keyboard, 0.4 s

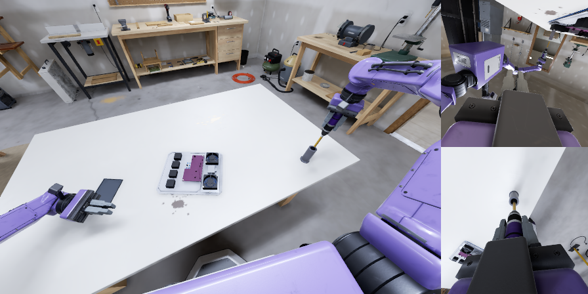R 465 409 479, 0 100 0, 81 0 -59, 32. L -378 510 169, 99 0 -11, 11 0 99, 9. Base. Camera 659, 0 75 66, 100 0 0

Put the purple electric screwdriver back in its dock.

R> f63 x32
